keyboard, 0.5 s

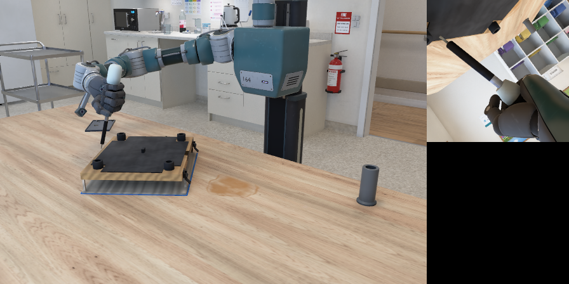R -284 241 995, 1 -6 -100, 93 36 -1, 0, tips 35 64 103, 20 38 67, 6 37 67, -9 33 63, -22 32 59. Base. Camera 472, 0 32 95, 100 1 0

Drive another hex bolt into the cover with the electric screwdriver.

> d20 f32 s73 i7 q1 l11
